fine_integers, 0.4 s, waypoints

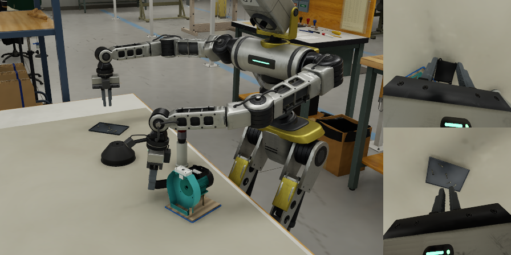R 371 -604 122, -1 0 -100, -86 51 0, 11. L 569 -37 55, 12 -9 -99, -63 -77 0, 46. Base. Camera 1278 920 724, -62 -68 -38, -74 67 1
37091,-60366,12242,15570,-27205,-25,1132,56881,-3727,5482,29087,-10369,2159,4613,0,0,0

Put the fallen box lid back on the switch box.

37095,-60366,12254,15563,-27216,-21,1132,56856,-3747,5932,29088,-10370,2133,4022,-17,0,0
